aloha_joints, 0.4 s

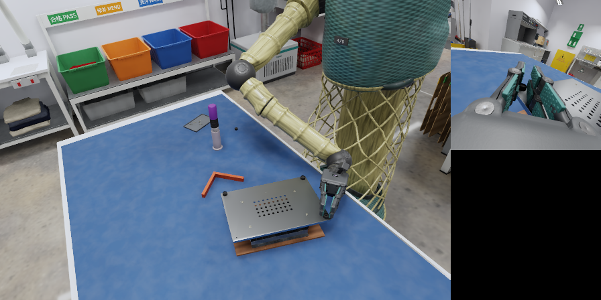R joints 71 -2 56 96 150 -82 -61, 642 340 123, 87 49 0, 49 -87 0, 15. Torso joints 767. Base. Camera 1188 669 831, -42 -67 -61, -80 59 -9
[1.237, -0.035, 0.983, 1.673, 2.620, -1.435, -1.064, 0.13, 0.767, 0.000, 0.000, 0.000]

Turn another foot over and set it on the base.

[1.232, -0.038, 0.979, 1.665, 2.616, -1.434, -1.063, 0.00, 0.767, 0.000, 0.000, 0.000]
